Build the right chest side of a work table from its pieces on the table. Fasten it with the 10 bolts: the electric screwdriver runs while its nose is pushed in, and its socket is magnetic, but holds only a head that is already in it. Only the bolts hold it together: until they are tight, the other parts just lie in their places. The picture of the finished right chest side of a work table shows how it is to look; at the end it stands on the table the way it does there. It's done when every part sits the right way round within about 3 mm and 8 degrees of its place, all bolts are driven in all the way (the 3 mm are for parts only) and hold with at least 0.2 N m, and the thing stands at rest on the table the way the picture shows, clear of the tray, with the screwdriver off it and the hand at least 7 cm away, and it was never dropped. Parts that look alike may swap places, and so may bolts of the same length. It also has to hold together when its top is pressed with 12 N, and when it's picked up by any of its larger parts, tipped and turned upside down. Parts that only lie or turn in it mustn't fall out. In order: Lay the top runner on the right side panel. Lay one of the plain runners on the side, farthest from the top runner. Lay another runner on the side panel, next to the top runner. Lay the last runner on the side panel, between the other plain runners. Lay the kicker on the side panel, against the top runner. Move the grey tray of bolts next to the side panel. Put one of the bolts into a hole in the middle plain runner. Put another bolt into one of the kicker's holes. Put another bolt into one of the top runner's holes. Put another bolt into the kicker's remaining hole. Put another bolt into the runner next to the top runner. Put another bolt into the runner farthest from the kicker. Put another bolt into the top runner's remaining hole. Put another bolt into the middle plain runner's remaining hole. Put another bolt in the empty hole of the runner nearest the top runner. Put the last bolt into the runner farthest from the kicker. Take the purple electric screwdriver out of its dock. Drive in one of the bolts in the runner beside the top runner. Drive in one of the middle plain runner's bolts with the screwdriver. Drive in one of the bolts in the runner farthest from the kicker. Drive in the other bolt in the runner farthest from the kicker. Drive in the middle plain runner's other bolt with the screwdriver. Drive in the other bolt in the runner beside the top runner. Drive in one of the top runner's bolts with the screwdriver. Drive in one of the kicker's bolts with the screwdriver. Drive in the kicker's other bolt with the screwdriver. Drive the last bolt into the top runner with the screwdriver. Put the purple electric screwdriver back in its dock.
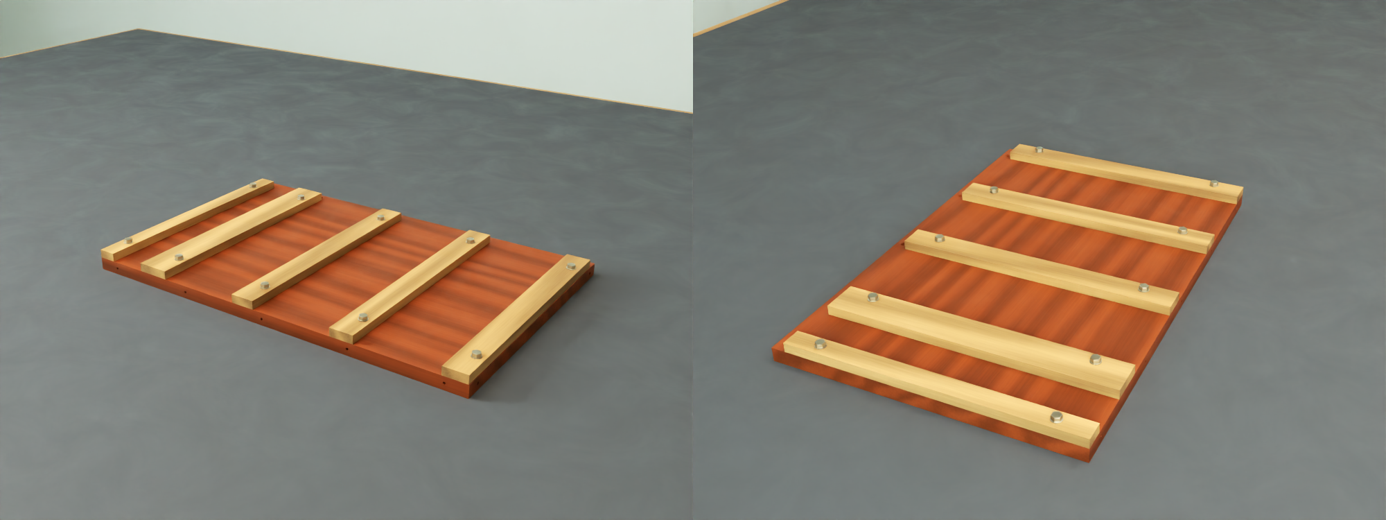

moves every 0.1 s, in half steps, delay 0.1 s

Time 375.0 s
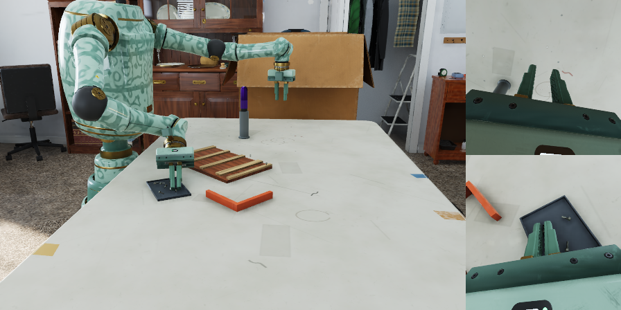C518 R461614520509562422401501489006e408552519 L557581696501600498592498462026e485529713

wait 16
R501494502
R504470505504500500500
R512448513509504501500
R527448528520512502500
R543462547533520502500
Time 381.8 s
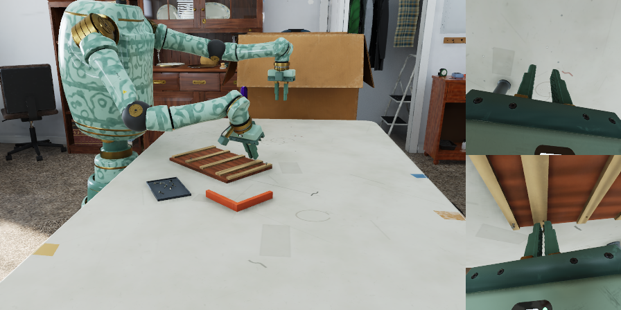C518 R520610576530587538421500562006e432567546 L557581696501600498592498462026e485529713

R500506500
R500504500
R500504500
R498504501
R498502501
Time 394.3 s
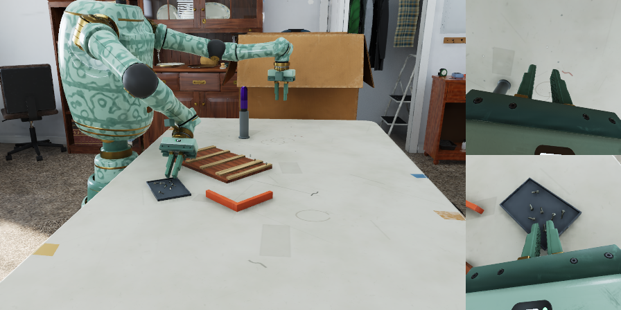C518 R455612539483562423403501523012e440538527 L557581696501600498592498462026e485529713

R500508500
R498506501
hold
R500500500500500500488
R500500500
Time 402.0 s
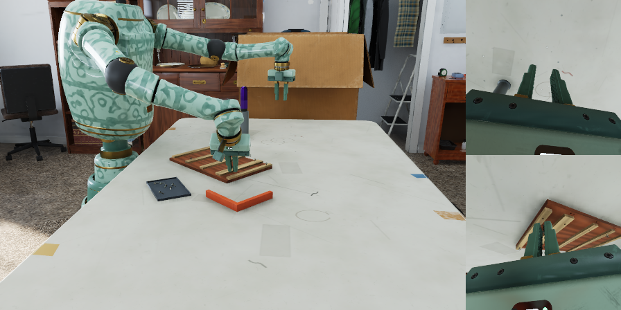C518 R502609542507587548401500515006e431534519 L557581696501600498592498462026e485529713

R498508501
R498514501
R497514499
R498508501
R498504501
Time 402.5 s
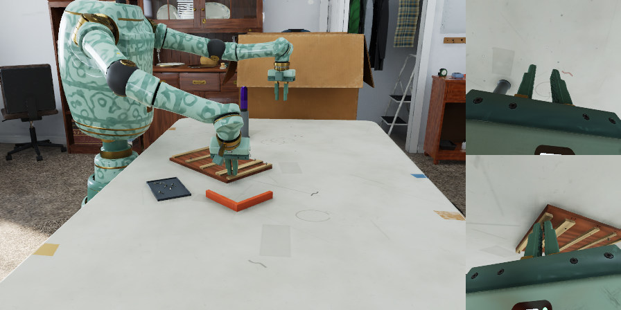C518 R502612541507587548401500515006e431535519 L557581696501600498592498462026e485529713

R498504501
R500504500
R500504500
hold
hold
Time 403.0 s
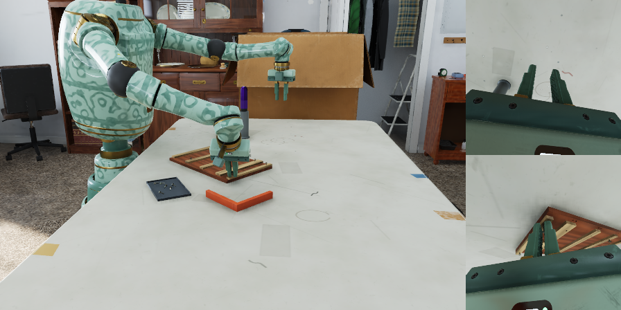C518 R502613542507587548401500515006e432536520 L557581696501600498592498462026e485529713

hold
hold
hold
R498500501502500499514
R498500501502500499508
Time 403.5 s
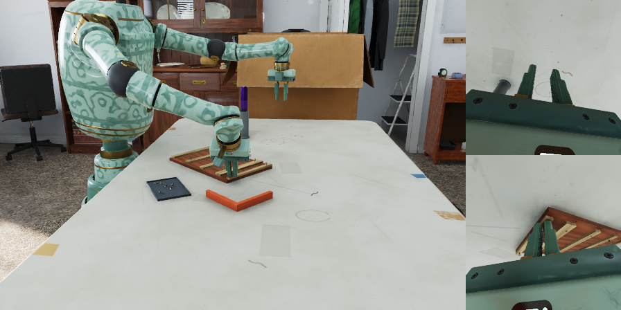C518 R502613542507587548401500515006e432536520 L557581696501600498592498462026e485529713

hold
R500500500
hold
hold
hold
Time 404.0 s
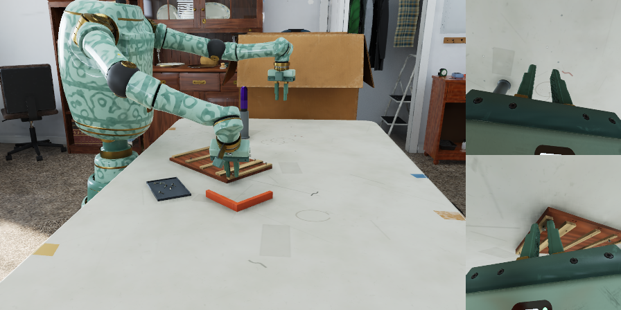C518 R502613542507587549401500515014e432536520 L557581696501600498592498462026e485529713

hold
hold
Re494514502
hold
hold
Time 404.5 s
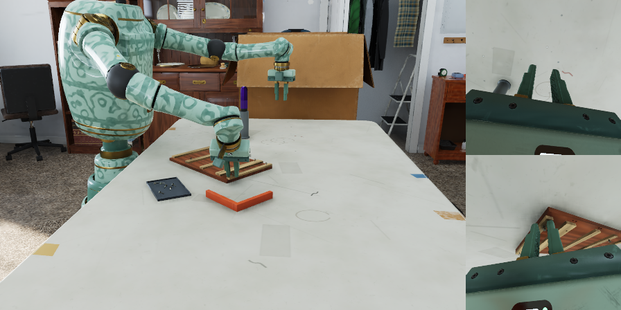C518 R502613542507587549401500515014e431537520 L557581696501600498592498462026e485529713

hold
hold
hold
hold
hold
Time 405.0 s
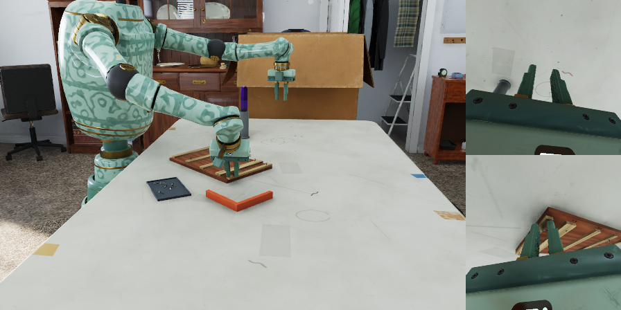C518 R502613542507587549401500515014e431538520 L557581696501600498592498462026e485529713

R497494499497500499500
R490476497492498501500
R479460496484498502500
R463462493468496502500
R449476491458494504500
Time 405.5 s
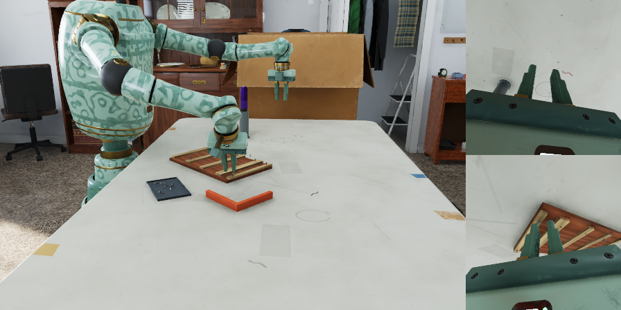C518 R499607541506591540401500514014e428534517 L557581696501600498592498462026e485529713

R443490488452492504500
R442498489448492506496
R441500487448492504500
R440500485448492504500
R440500485447492502500
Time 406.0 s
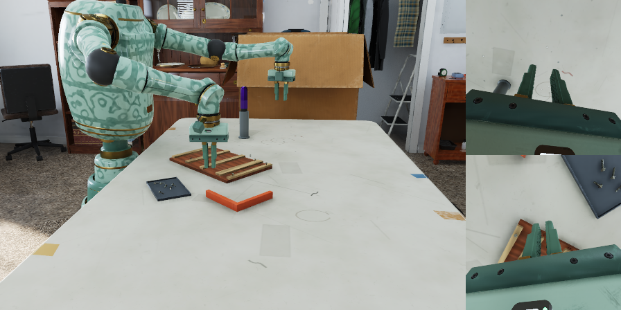C518 R483605538501600496400501506010e422527512 L557581696501600498592498462026e485529713

R440498485445494503500
R441496487444494501500
R442494489446492500500
R440494490446492500500
R442494489446494500500
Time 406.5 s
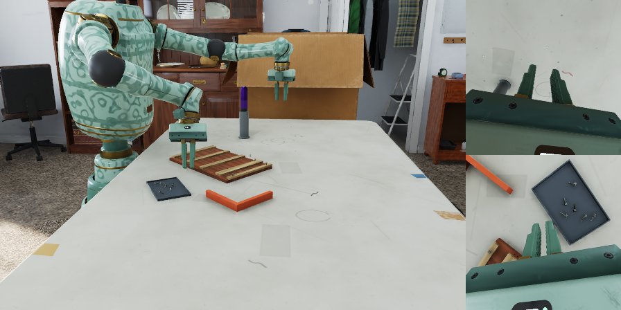C518 R467603535502586449400501499010e423529513 L557581696501600498592498462026e485529713

R448500493450494499500
R459510495458494498500
R474524495473496498500
R486532497486498502500
R493520499
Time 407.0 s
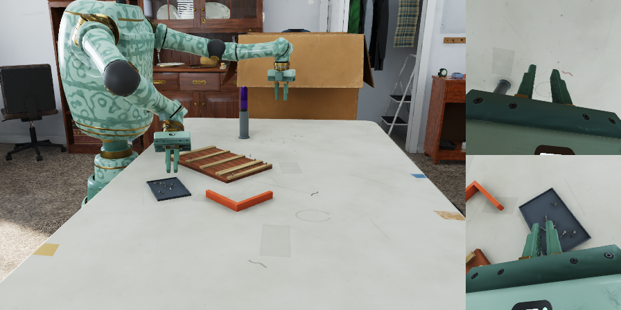C518 R457606533506563422400502494010e430535519 L557581696501600498592498462026e485529713

R498506501
R500500500500500500500
hold
hold
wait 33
R498502496
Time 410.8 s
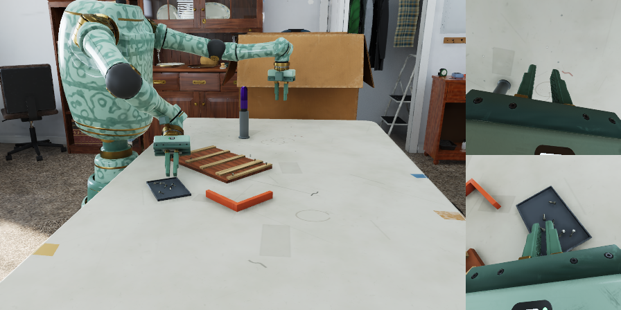C518 R457608533505562421400501494010e431537520 L557581696501600498592498462026e485529713

R501508480
R501516465
R501516461502502499500
R500514468
R501512482
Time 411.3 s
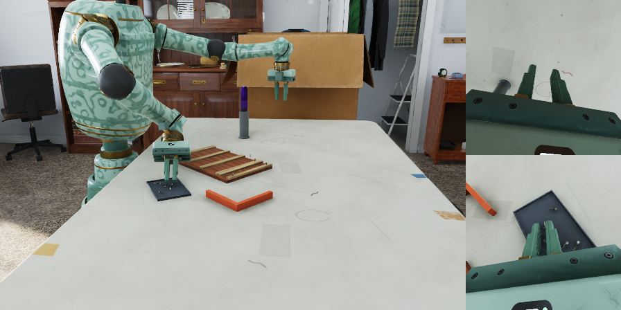C518 R457611526504562422400501495010e427537518 L557581696501600498592498462026e485529713

R501510491499500498500
R499508498
R498506501
hold
R498502501500500500490
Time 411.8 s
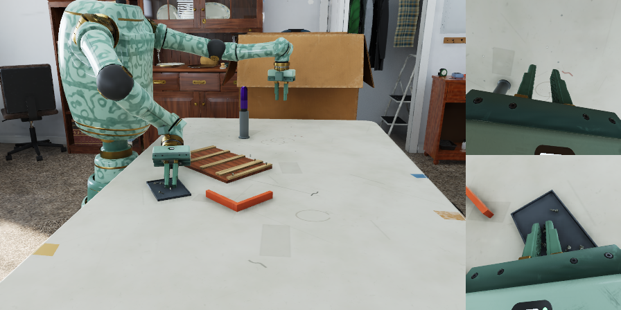C518 R457614524505562422400502495010e426538517 L557581696501600498592498462026e485529713

hold
hold
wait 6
Re475518497
hold
hold
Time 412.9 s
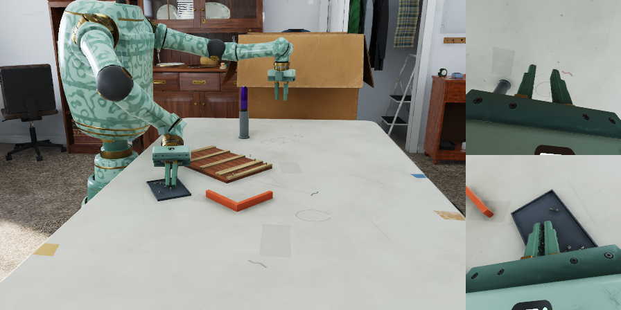C518 R457614525505562421400502495006e424540517 L557581696501600498592498462026e485529713

hold
hold
hold
hold
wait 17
R501486502503500501500
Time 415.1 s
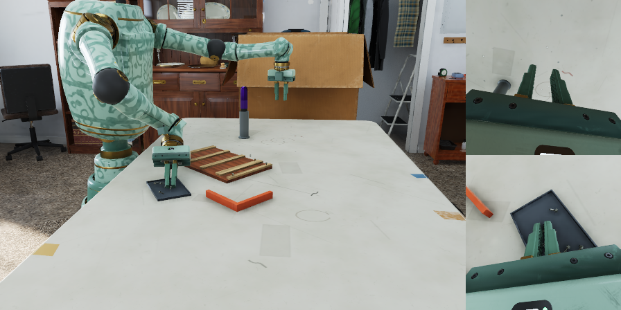C518 R457614524505562422400502495006e423540517 L557581696501600498592498462026e485529713

R505460507504502500500
R513444521513508499500
R528450543526514500500
R543466563537520500500
R551486577545522499500
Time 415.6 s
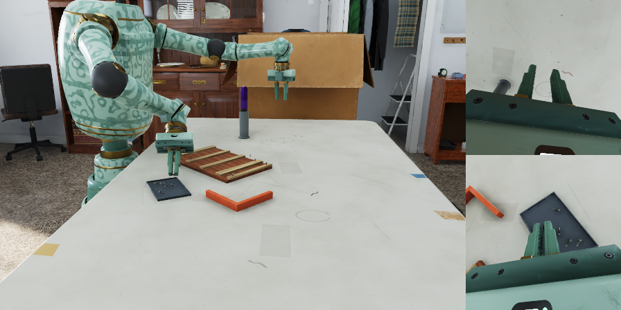C518 R460605529501570429400502500006e423535515 L557581696501600498592498462026e485529713

R553496582549524498500
R554498584550524495500
R556498585550524490500
R560498584551524488500
R560496584550524486500
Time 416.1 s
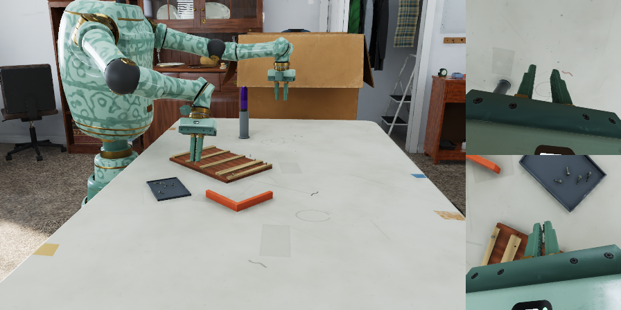C518 R475603551493594466403501523006e431534519 L557581696501600498592498462026e485529713

R559494586549524482500
R558494584546524481500
R562492583546524479500
R562492583547524477500
R562492583546524475500
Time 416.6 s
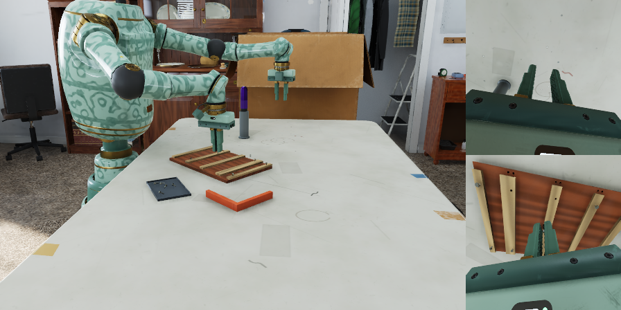C518 R491602573505599509411500545006e434539523 L557581696501600498592498462026e485529713

R556498574540522475500
R549510562534520478500
R534526542523514482500
R515538522511508491500
R503534507
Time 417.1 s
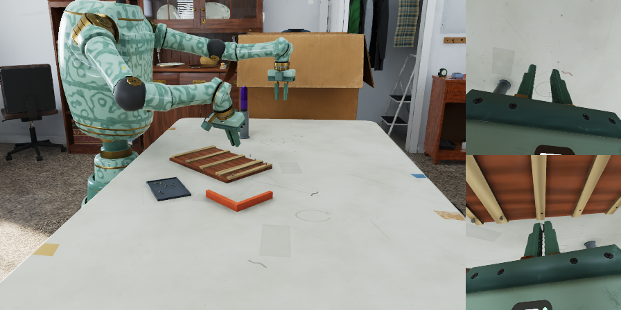C518 R505604591528588537420500561006e433548528 L557581696501600498592498462026e485529713

R498518501501500497500
hold
hold
hold
hold
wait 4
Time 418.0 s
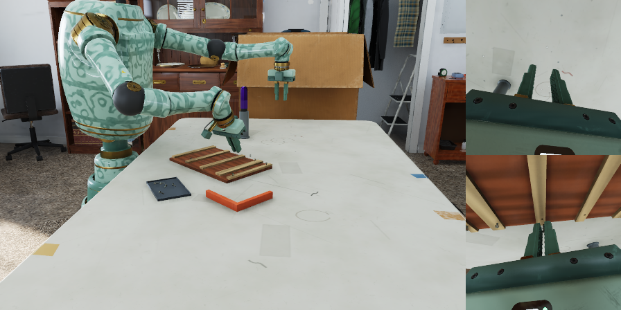C518 R506609592530587539421500561006e432551529 L557581696501600498592498462026e485529713

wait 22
R500504500
R503510501
R503512501
R502510499
R500508500
R498504501
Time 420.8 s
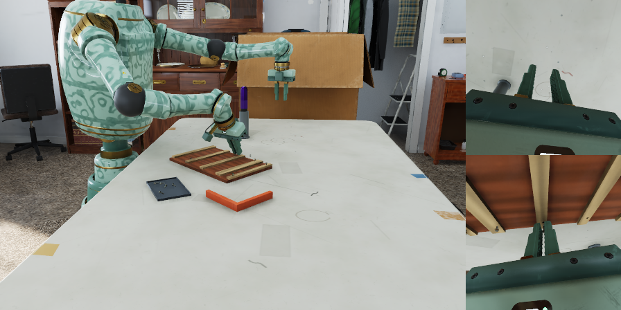C518 R506611592530587539421500561006e432552530 L557581696501600498592498462026e485529713

R498504501
R498504501
R498504501
hold
R500500500
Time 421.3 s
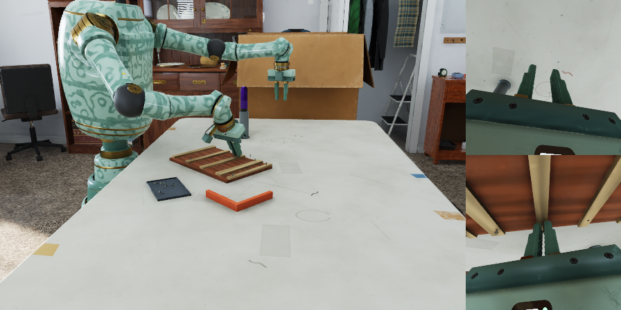C518 R506612592530587539421500561006e432552530 L557581696501600498592498462026e485529713

hold
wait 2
R500498500500500500514
R500498500500500500508
hold
hold
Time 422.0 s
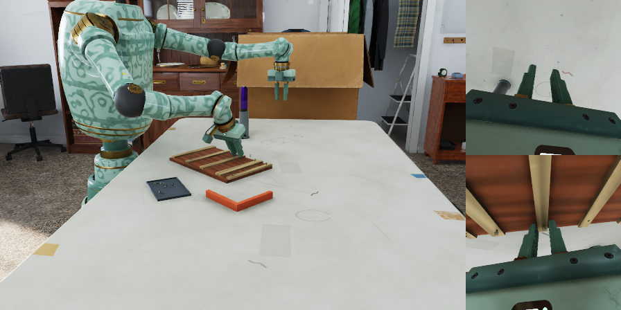C518 R506612592530587539421500561014e432552530 L557581696501600498592498462026e485529713

hold
hold
hold
hold
hold
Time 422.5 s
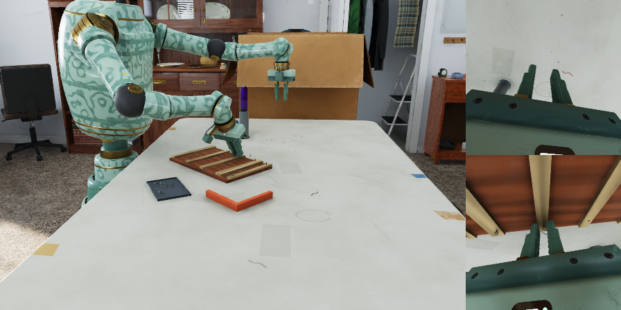C518 R506612592530587539421500561014e432552530 L557581696501600498592498462026e485529713

hold
hold
hold
hold
hold
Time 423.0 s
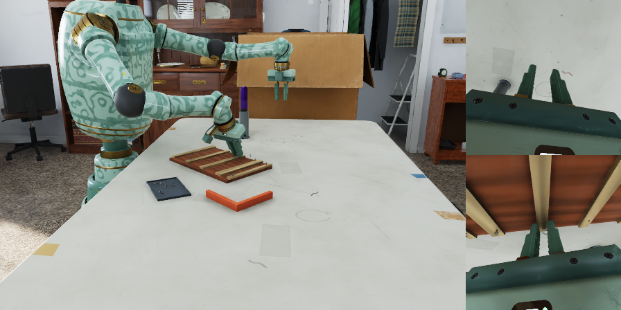C518 R506612592530587539421500561014e432552530 L557581696501600498592498462026e485529713

hold
hold
hold
hold
hold
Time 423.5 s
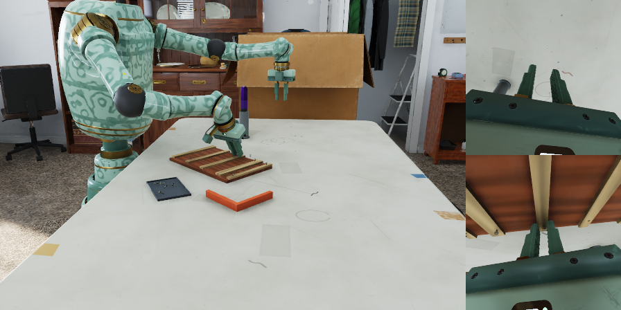C518 R506612592530587539421500561014e432552530 L557581696501600498592498462026e485529713

hold
hold
hold
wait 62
R494490496496498502518
R487468488493492505500
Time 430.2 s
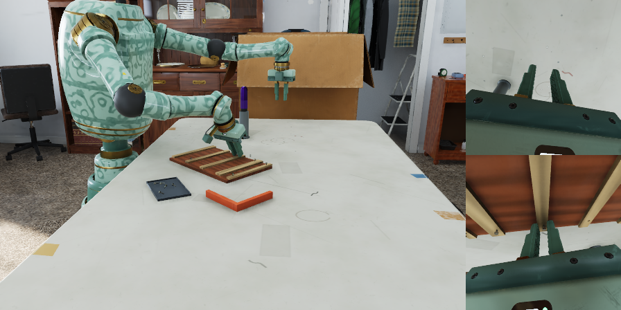C518 R506612592530587538421500561014e432552530 L557581696501600498592498462026e485529713

R475458476487482510500
R460468460476472514500
R448484448468464517500
R443494439464458517500
R443500435462458513500
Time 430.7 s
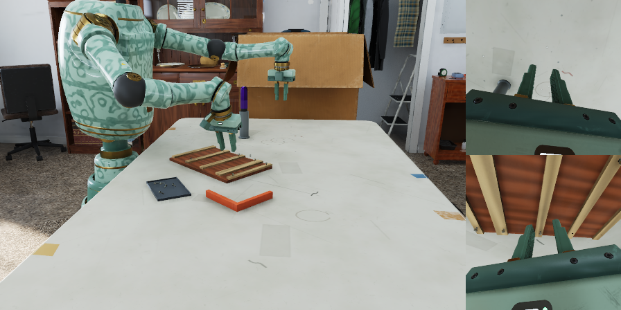C518 R497605582512596525409501541032e433544526 L557581696501600498592498462026e485529713

R446500431460458512500
R447500433458458508500
R448498435459458506500
R450498434458458502500
R451498433457456500500
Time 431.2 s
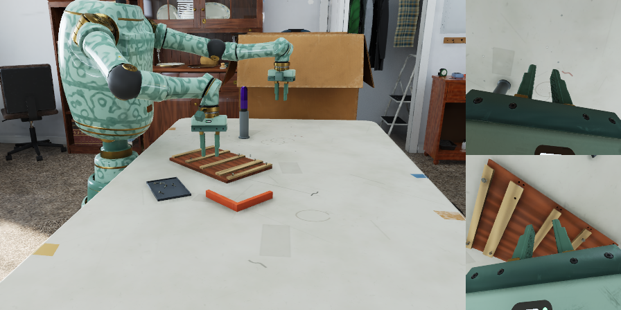C518 R483605564501600490400502503032e432538521 L557581696501600498592498462026e485529713

R452498435457458496500
R454498434459458491500
R456496434461458488500
R457494437462458485500
R459494441463460483500
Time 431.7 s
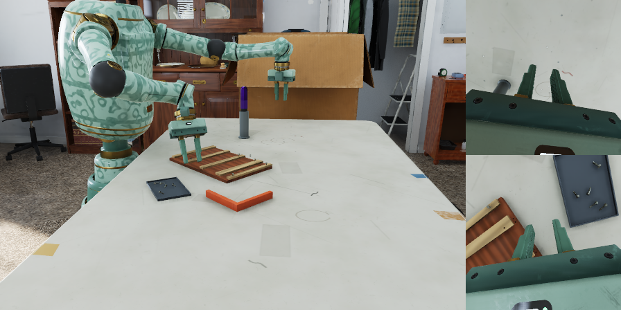C518 R471604547519589458407502463032e422536515 L557581696501600498592498462026e485529713

R461494442464460480500
R462496444468460479500
R464500450471462477500
R472510462476470479500
R483526479486480486500
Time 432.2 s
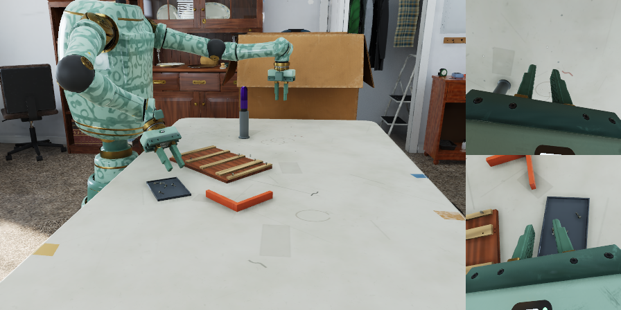C518 R460603533551567446427501432032e404531508 L557581696501600498592498462026e484529713

R492530490493490494500
R497518497
R498504501
hold
hold
hold
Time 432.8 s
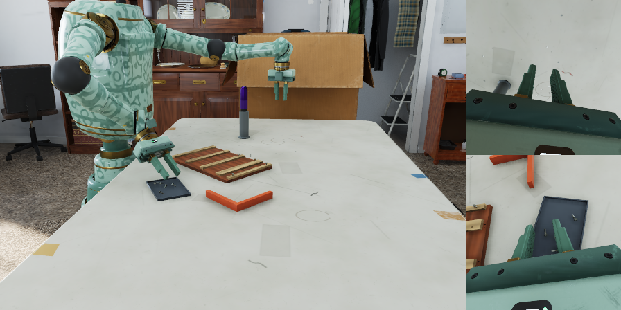C518 R459608531558562447432501427032e401532508 L557581696501600498592498462026e485529713

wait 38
R500502500499500498478
R500510500
R502518499
R503518501
R501514502
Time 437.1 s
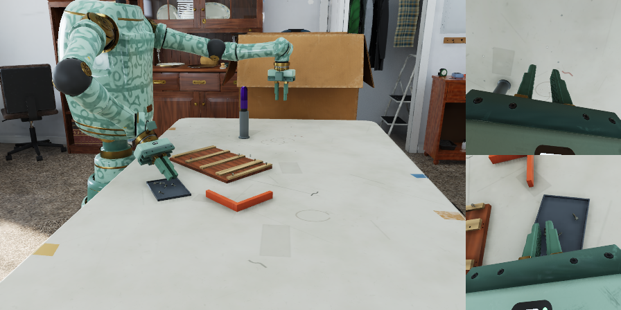C518 R459610531558561447432501427010e402533509 L557581696501600498592498462026e485529713

R498512501
R498510501502500499500
R500508500
R500506500
R500504500
